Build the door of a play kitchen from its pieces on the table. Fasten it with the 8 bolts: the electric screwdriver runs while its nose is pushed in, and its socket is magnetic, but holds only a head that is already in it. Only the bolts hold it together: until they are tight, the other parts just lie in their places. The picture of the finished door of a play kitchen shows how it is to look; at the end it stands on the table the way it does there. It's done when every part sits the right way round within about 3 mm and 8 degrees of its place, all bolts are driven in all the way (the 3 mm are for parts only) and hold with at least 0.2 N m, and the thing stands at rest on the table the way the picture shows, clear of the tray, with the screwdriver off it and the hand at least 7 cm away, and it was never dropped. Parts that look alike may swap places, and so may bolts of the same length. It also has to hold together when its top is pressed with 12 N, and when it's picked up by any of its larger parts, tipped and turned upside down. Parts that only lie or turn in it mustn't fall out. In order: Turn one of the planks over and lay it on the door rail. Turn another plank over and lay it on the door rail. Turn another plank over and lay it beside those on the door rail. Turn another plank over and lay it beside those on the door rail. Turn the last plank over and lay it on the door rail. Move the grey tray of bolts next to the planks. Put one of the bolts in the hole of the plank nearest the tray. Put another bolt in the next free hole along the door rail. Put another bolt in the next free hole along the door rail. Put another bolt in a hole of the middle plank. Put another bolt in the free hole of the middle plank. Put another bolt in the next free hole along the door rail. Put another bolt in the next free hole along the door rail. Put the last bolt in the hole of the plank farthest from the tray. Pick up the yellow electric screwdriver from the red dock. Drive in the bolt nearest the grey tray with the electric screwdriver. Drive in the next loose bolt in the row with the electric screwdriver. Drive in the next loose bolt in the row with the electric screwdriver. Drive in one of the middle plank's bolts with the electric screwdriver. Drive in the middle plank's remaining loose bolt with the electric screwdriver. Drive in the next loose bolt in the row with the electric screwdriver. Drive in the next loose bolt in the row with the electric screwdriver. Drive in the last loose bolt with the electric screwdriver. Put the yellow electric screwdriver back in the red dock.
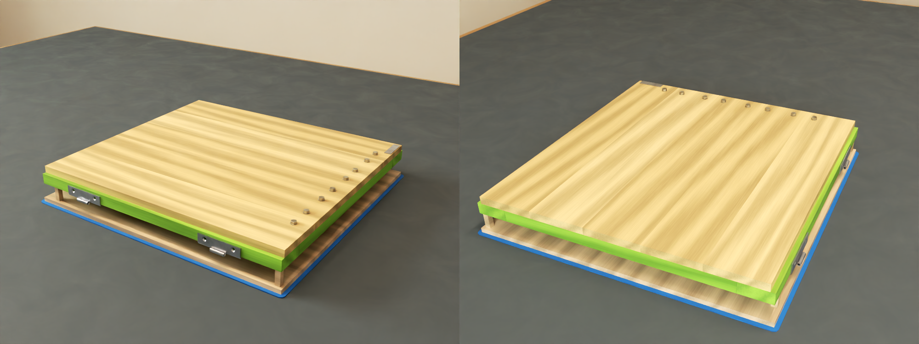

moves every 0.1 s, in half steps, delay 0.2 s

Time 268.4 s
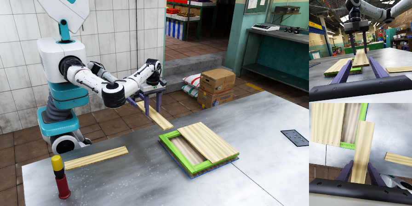C528 R502655512502600497414501448056e464597448 L486656538551500414414500449075e396643644

L497502503
L493500514
L484498530
L470500550
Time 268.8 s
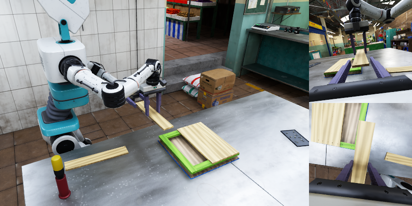C528 R502656512502600498414501448056e464597448 L485656539551500414414500449075e395643645

L461500565
R502500499 L459500570e451486556
R510504494 L461500565
R529514480500502500500 L472500548
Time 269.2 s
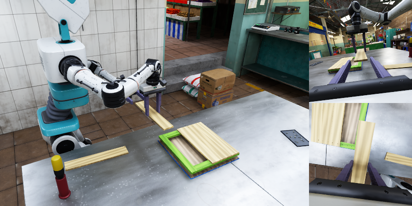C528 R502655512503600498414501448056e464597448 L478656552551500414414500449075e386641656

R547520466 L481500529
R563524458 L492500512
R572526454500502500500
R575528451
